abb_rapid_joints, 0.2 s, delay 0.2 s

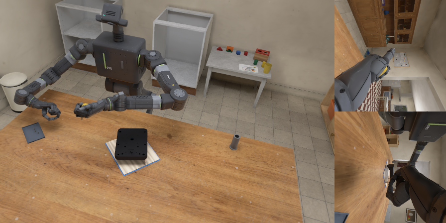R joints 25 45 -13 89 114 -91 -136, 434 -229 100, 45 66 -61, -74 65 16, 0, tips 18 39 106, 19 51 108, 7 45 63, -10 43 56, -22 42 51. L joints 79 45 -76 107 152 21 51, 583 40 425, 23 -83 50, -95 -7 32, 0, tips 66 -95 80, 22 -47 83, 5 -43 80, -11 -41 77, -29 -49 77. Torso joints 263. Base. Camera 1317 625 1126, -75 -17 -65, -27 96 7
T_ROB_R: MoveAbsJ [25.0,44.7,-13.1,89.3,114.3,-91.3,-135.8], vmax, fine, tool0;
T_ROB_R: g_MoveTo 0.0;
T_ROB_R: Set_thumb [17.7,39.4,106.3];
T_ROB_R: Set_index [19.4,51.3,108.2];
T_ROB_R: Set_middle [6.9,44.6,63.0];
T_ROB_R: Set_ring [-9.9,42.6,56.0];
T_ROB_R: Set_little [-22.2,41.9,50.8];
T_ROB_L: MoveAbsJ [78.8,44.7,-76.3,106.7,151.6,21.1,50.6], vmax, fine, tool0;
T_ROB_L: g_MoveTo 0.0;
T_ROB_L: Set_thumb [66.2,-94.8,79.5];
T_ROB_L: Set_index [21.6,-47.4,82.8];
T_ROB_L: Set_middle [4.7,-42.7,79.7];
T_ROB_L: Set_ring [-11.3,-40.5,77.3];
T_ROB_L: Set_little [-28.9,-49.1,76.9];
Set_torso [262.9];
Set_base [0.0,0.0,0.0];

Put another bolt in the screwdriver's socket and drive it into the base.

T_ROB_R: MoveAbsJ [23.7,40.4,-11.6,90.6,116.8,-92.7,-146.1], vmax, fine, tool0;
T_ROB_R: Set_thumb [20.8,60.2,91.3];
T_ROB_R: Set_index [23.3,32.3,92.1];
T_ROB_R: Set_middle [6.9,44.6,62.9];
T_ROB_R: Set_ring [-10.0,42.8,55.9];
T_ROB_R: Set_little [-21.1,41.9,50.8];
T_ROB_L: MoveAbsJ [87.3,32.6,-82.1,101.1,152.7,21.3,47.3], vmax, fine, tool0;
T_ROB_L: g_MoveTo 0.5;
T_ROB_L: Set_thumb [64.7,-94.9,80.0];
T_ROB_L: Set_index [21.7,-46.7,78.9];
T_ROB_L: Set_middle [4.8,-42.6,75.3];
T_ROB_L: Set_ring [-11.4,-40.8,74.2];
T_ROB_L: Set_little [-28.9,-48.6,75.5];
Set_base [0.0,0.2,0.0];
